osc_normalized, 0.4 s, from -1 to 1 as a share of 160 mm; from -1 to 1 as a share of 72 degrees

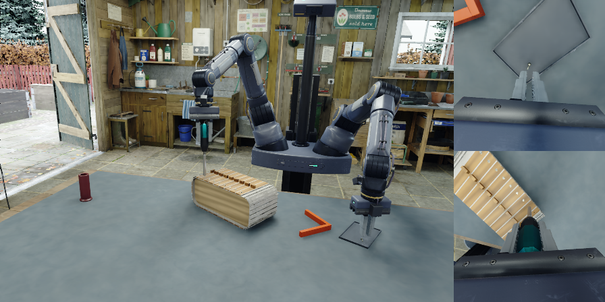R 472 -373 276, 16 7 -99, 35 -94 -1, 31. L 607 214 43, -1 0 -100, -29 96 1, 9. Base. Camera 1608 -47 567, -94 -20 -28, -21 98 3

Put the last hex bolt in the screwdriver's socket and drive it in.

[0.059, 0.025, -0.002, -0.023, 0.048, 0.000, 1.00, 0.010, -0.017, -0.111, -0.005, -0.002, -0.147, 0.82, 0.000, 0.000, 0.000]
